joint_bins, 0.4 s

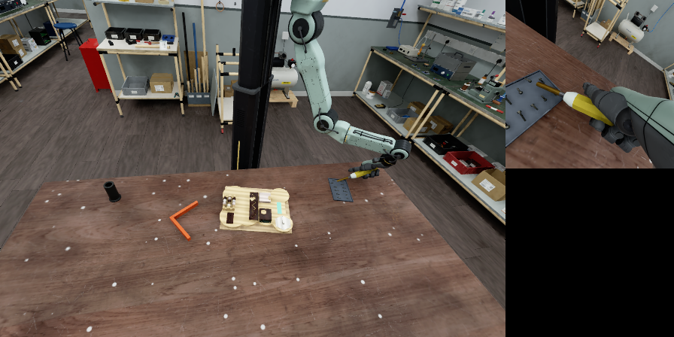R joints 5 24 71 14 -108 -124, 568 -25 776, 14 -29 -95, -52 79 -32, 0, tips 79 115 95, 28 44 91, 7 39 71, -14 37 61. Torso joints 686. Base. Camera 327 -1051 1592, -26 69 -68, 90 43 9

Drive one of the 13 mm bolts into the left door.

129 126 130 127 129 125 0 128 128 128 128 128 128 128 128 128 128 128 128 128 128 128 128
